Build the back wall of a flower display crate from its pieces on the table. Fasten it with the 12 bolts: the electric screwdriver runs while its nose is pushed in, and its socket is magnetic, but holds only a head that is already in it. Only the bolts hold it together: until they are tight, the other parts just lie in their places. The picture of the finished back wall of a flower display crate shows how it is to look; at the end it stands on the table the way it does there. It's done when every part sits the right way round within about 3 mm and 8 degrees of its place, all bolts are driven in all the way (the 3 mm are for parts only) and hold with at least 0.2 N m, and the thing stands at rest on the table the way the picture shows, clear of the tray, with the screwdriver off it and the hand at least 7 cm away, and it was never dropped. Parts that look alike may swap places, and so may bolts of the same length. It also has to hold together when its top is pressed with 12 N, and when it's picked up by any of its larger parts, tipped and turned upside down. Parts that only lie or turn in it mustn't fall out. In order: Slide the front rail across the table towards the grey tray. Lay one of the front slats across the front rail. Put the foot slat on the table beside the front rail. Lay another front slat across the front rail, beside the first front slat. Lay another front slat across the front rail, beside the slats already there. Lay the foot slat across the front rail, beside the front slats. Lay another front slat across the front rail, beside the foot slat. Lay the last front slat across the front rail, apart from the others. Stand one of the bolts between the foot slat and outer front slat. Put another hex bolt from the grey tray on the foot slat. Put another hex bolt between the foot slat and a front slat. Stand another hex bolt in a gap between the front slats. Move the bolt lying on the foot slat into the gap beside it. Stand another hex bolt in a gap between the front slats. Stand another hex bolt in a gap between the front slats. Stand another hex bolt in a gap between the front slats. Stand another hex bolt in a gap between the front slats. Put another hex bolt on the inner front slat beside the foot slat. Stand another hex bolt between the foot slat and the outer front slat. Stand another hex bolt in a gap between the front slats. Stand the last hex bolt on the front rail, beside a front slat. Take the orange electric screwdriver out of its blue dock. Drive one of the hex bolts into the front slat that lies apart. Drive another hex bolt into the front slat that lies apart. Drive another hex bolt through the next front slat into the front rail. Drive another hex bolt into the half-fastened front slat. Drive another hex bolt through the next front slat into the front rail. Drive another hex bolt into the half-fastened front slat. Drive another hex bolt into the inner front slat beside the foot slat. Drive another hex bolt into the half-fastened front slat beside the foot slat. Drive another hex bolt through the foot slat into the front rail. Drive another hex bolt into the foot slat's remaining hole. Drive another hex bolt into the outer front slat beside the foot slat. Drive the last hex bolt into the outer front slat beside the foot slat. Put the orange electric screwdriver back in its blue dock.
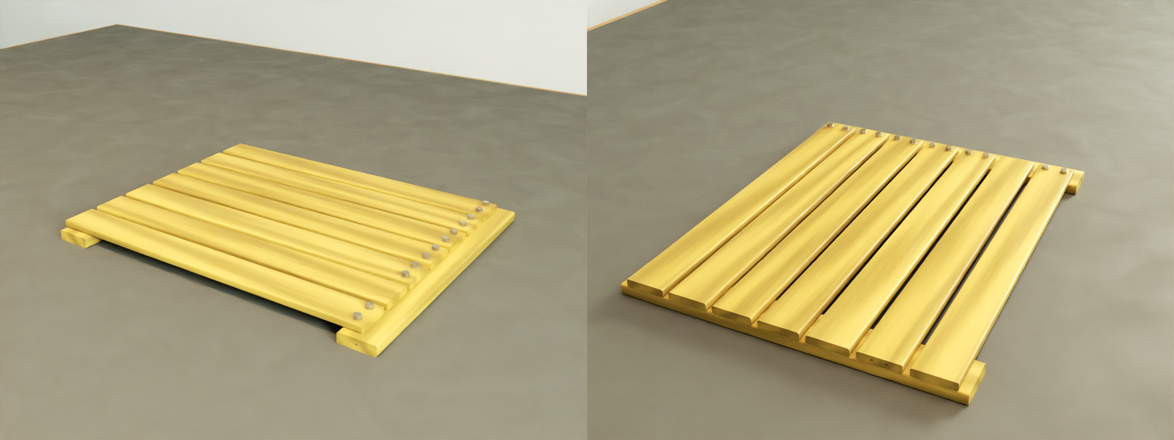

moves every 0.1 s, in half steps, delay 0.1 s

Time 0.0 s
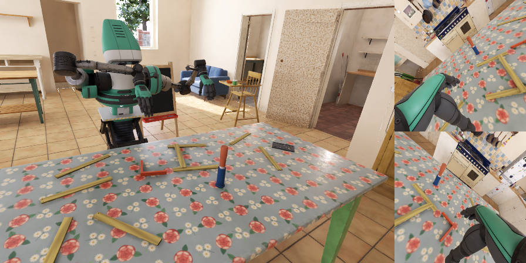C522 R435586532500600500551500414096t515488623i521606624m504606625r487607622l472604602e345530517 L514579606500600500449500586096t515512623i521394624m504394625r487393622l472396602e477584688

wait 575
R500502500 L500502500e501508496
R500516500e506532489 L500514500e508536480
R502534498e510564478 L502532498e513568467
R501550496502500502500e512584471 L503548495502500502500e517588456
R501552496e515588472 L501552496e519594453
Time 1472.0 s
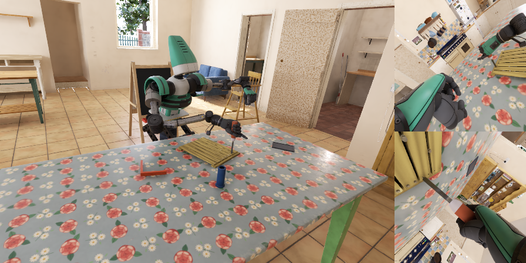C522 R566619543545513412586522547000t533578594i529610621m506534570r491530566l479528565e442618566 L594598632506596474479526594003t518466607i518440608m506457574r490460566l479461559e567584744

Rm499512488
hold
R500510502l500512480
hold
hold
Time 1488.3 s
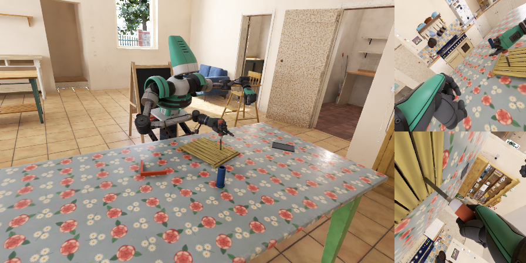C522 R546621551546518413587511548000t533578594i529610621m506534570r491530566l479529565e422620567 L594598632506596474479526594003t518466607i518440608m506457574r490460566l479461559e567584744

R511474512491500506500
R513470514489500508500
R520474508491500508500
R532482497495500507500t500500501l498512481
R544490485
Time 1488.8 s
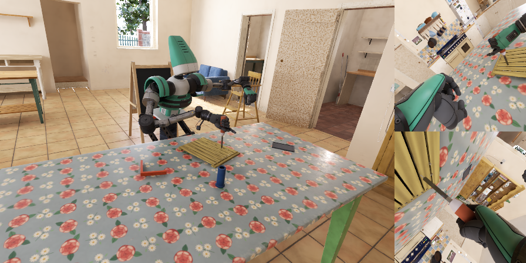C522 R550615554545513412586521547000t532578594i529610621m506534570r491530566l479529565e428618565 L594598632506596474479526594003t518466607i518440608m506457574r490460566l479461559e567584744

R550496477r499513487e547490498
R552498477
R554498476502500502500
R547498480r498513487l499512481
R534498485
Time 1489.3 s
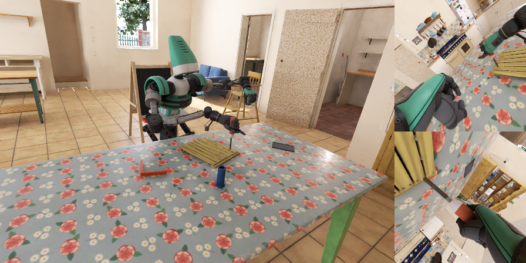C522 R564614548544514411586523546000t532578595i529610621m506534570r491530566l479528565e441617566 L594598631506597475479526594003t518466607i518440608m506457574r490460566l479461559e567584744

R519498492
Rt501501499
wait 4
Rt499500500
hold
hold
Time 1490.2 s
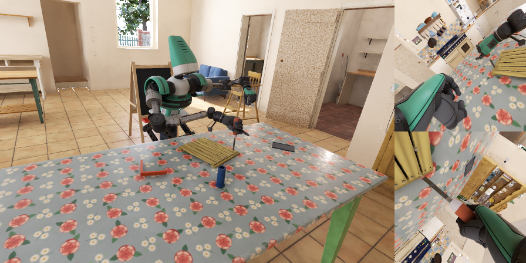C522 R568614546545514412585523547000t533578594i529610621m506534570r491530566l479528565e445616566 L594598631506596475479526594003t518466607i518440608m506457574r490460566l479461559e567584744

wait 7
Rm499511488l500512480
hold
hold
hold
hold
Rl499512480
hold
Rr498513488
Rt500501499
Rl499512481
hold
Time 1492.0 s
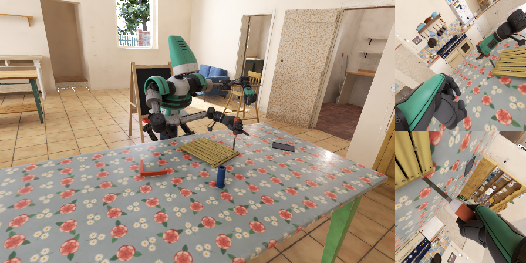C522 R568614546545514412585523547000t533578594i529610621m505534570r491530566l479529565e445616566 L594598631506596475479526594003t518466607i518440608m506457574r490460566l479461559e567584744

Rr498513487
hold
Rm500511487
Rl498512481
Rt501500500
R500502500
R500506500
R500508500
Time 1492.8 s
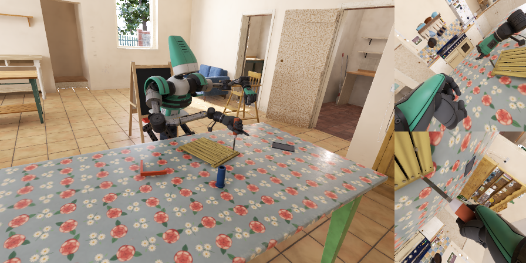C522 R568615546545514412585523547000t533578594i529610621m506534570r491530566l478528565e445616566 L594598631506596474479526594003t518466607i518440608m506457574r490460566l479461559e567584744

R500508500
R500506500t499500500
R500504500
R498502502l499512481
R498502502
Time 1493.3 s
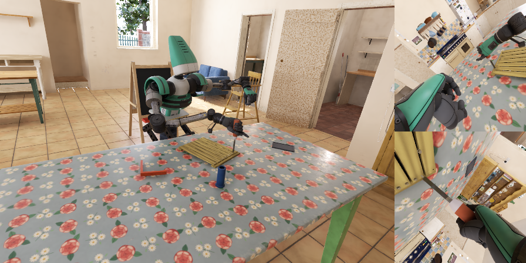C522 R568617546545514412585523547000t533578595i529610621m506534570r491530566l478528565e445617567 L594598631506596475479526594003t518466607i518440608m506457574r490460566l479461559e567584744

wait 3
Rl499512480
hold
hold
Rr499513487
Rm499511487
R500500500
R500502500
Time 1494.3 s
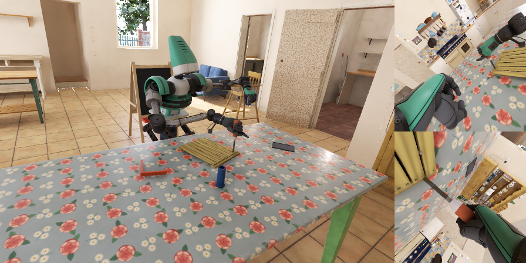C522 R568618546545514412585523547000t533578595i529610621m505534570r491530566l479528565e445617567 L594598631506596475479526594003t518466607i518440608m506457574r490460566l479461559e567584744

R498506500
R498508500
R498510500r498513487
R498514500
R500514500
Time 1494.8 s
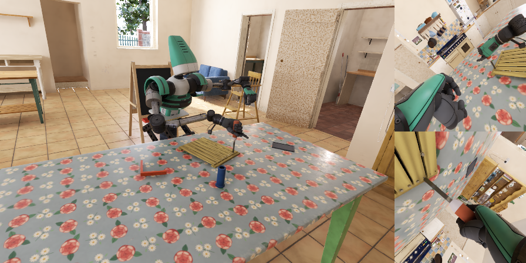C522 R568619546545514412585522547000t533578595i529610621m505534570r491530566l479528565e444618567 L594598632506596474479526594003t518466607i518440608m506457574r490460566l479461559e567584744

R500514500
R500512500
Rt501501499m500511487
hold
hold
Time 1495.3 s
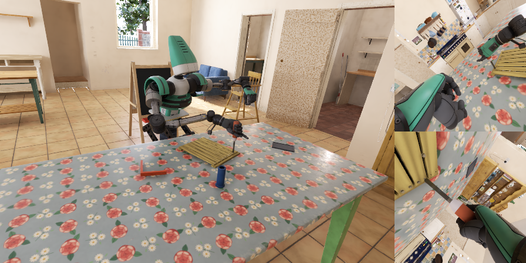C522 R568620546545515412585522547000t533578594i529610621m505534570r491530566l479528565e444618567 L594598632506596474479526594003t518466607i518440608m506457574r490460566l479461559e567584744

Rl500512481
hold
Rt499500499
hold
Rt499500500
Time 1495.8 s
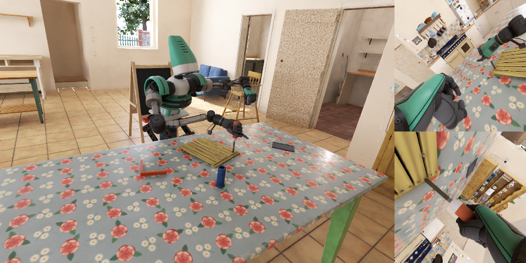C522 R568620546545515412585522547000t533578594i529610621m505534570r491530566l479529565e444618567 L594598632506596474479526594003t518466607i518440608m506457574r490460566l479461559e567584744

hold
Rl499512481
R500512502
hold
hold
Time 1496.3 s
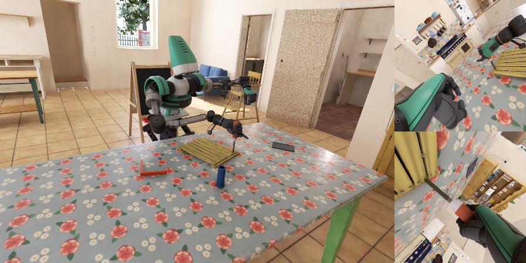C522 R568620546545515412585522547000t532578594i529610621m505534570r491530566l479529565e444618567 L594598632506596474479526594003t518466607i518440608m506457574r490460566l479461559e567584744

R500510500
hold
Rt501501500
hold
hold
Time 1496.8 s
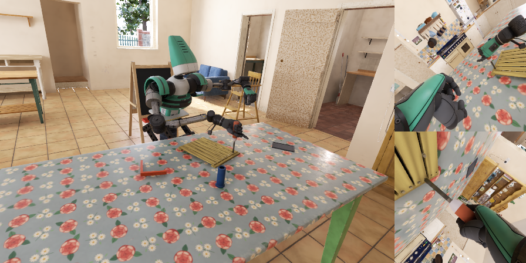C522 R568620546545515412585522547000t533578595i529610621m505534570r491530566l479529565e444618567 L594598632506596474479526594003t518466607i518440608m506457574r490460566l479461559e567584744

hold
hold
R500510500l498512481
R500512500t499500499
hold
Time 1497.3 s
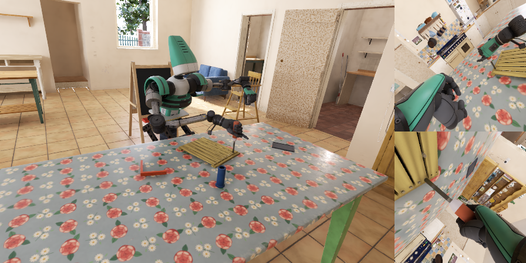C522 R568620545545515412585522547000t533578595i529610621m505534570r491530566l479528565e444618567 L594598632506596474479526594003t518466607i518440608m506457574r490460566l479461559e567584744

Rl499512481
hold
hold
hold
hold
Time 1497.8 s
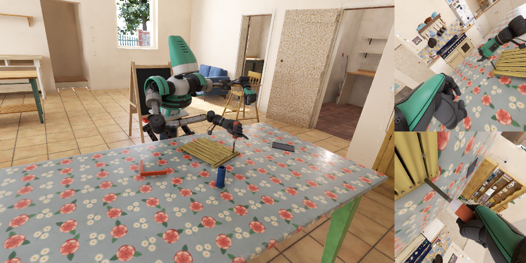C522 R568620545545515412585522547000t532578594i529610621m505534570r491530566l478528565e444618567 L594598632506596474479526594003t518466607i518440608m506457574r490460566l479461559e567584744

hold
R500512500
hold
hold
Rr498513486
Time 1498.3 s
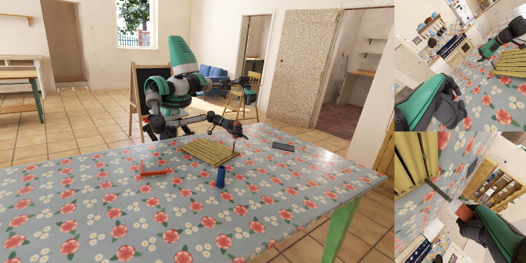C522 R568620545545515412585522547000t532578594i529610621m505534570r491530566l478528565e444618567 L594598632506596474479526594003t518466607i518440608m506457574r490460566l479461559e567584744

Rt501501500
R498512500m500511488
Rl500512481
hold
R500512502
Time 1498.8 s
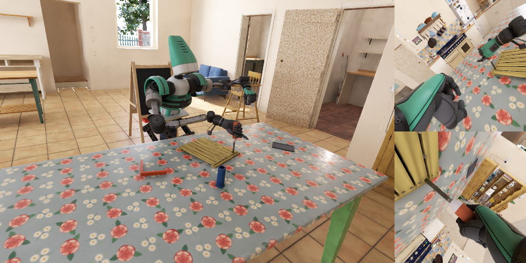C522 R568621545545515412585522547000t533578595i529610621m506534570r491530566l479528565e444618567 L594598632506596474479526594003t518466607i518440608m506457574r490460566l479461559e567584744

hold
Rt499500499r499513487
hold
hold
Rr498513487
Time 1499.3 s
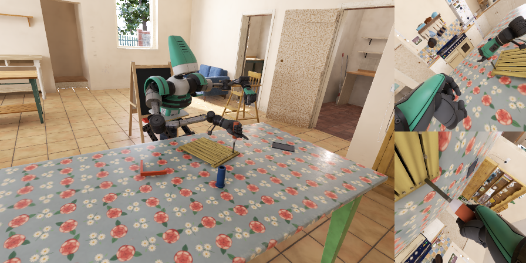C522 R568621546545515412585522547000t533578594i529610621m506534570r491530566l479529565e444618567 L594598632506596474479526594003t518466607i518440608m506457574r490460566l479461559e567584744

Rl499512480
hold
hold
hold
Rm499511487
hold
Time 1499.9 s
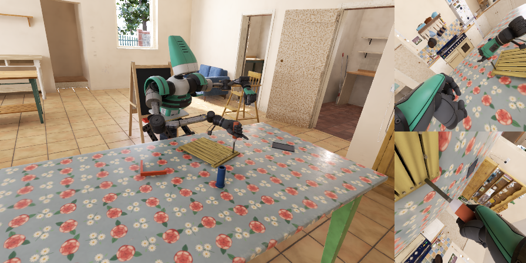C522 R568621546545515412585522547000t532578594i529610621m505534570r491530566l479529565e444618567 L594598632506596474479526594003t518466607i518440608m506457574r490460566l479461559e567584744

hold
Rt500500501m500511487
hold
hold
hold
Rt500501499
Rl498512481
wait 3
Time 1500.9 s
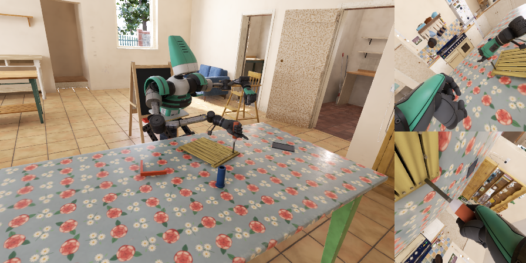C522 R568621546545515412585522547000t533578595i529610621m505534570r491530566l478528565e444618567 L594598632506596474479526594003t518466607i518440608m506457574r490460566l479461559e567584744

hold
hold
Rl499512480
Rt501500499
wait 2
R500510500t500501499
R500508500l500512480
R500502502
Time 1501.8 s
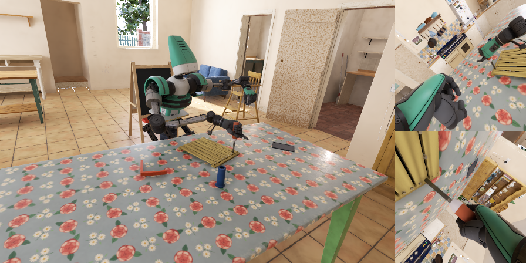C522 R568621546545515412585522547000t533578594i529610621m505534570r491530566l478528565e444618567 L594598632506596474479526594003t518466607i518440608m506457574r490460566l479461559e567584744

R502498508494500501500
R506494517488500502500t499500500
R508492529479502506500
R512494538471502510500
R515494544468500511500
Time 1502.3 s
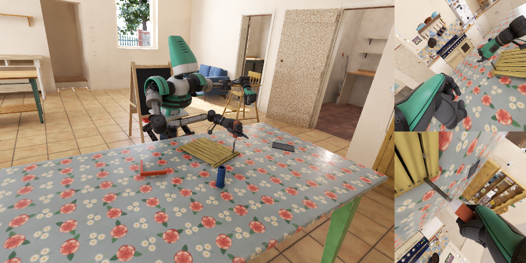C522 R569619548545511411585527546000t533578594i529610621m506534570r491530566l479529565e446618568 L594598631506596475479526594003t518466607i518440608m506457574r490460566l479461559e567584744

R515498544468500511500
R515500544468500511500
R515502540470500510500
R511500532475500507500l499512481
R505492522485500505500
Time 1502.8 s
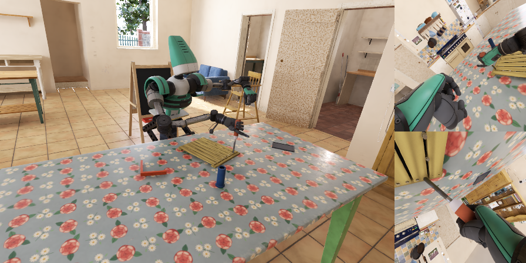C522 R573618560545487412580549533000t532578594i529610621m506534570r491530566l479529565e454619571 L594598631506596474479526594003t518466607i518440608m506457574r490460566l479461559e567584744

R496484509500500500500
R487480499513500495500
R476484491523500491500
R469488488529500490500
R467492489532500489500l498512481
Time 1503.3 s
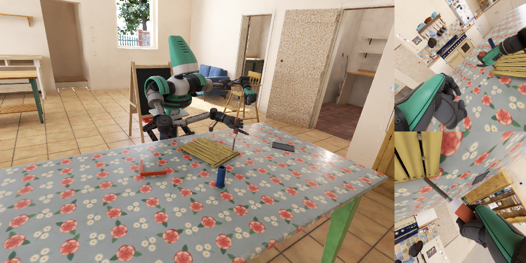C522 R571615562545488411581548534000t532578594i529610621m506534570r491530566l479529565e453619571 L594598631506596474479526594003t518466607i518440608m506457574r490460566l479461559e567584744

R467496487532500489500e464498485
R465502487532500489500
R469504488529500490500
R478506492521500494500t501500500
R487502497514500497500
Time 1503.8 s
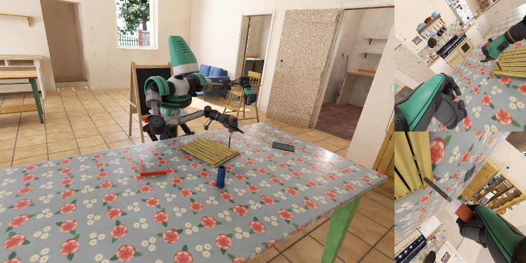C522 R563615559545507411584529545000t532578594i529610621m506534570r491530566l478528565e442620568 L594598631506596474479526594003t518466607i518440608m506457574r490460566l479461559e567584744

R493502497508500498500m499511487
hold
hold
Rt499500500l499512481
hold
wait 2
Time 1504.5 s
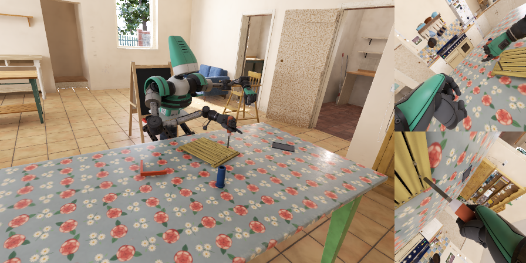C522 R561616558545513412585523547000t532578594i529610621m506534570r491530566l479528565e440620568 L594598631506596474479526594003t518466607i518440608m506457574r490460566l479461559e567584744

hold
hold
hold
Rm500511487l499512480
Rt500501500
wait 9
Rt501500499m499511487
hold
hold
Rt500500499
hold
Rl500512481
Rt499500500
hold
hold
hold
Rt500500501l499512481
Rm500511487
hold
hold
hold
hold
Rl498512481
hold
Rt500501499
hold
Rm499511487
hold
hold
hold
hold
hold
Rl499512481
hold
hold
hold
hold
hold
R498498500t501500499m500511487
R496502499
R493506497
R493508495
R493508495
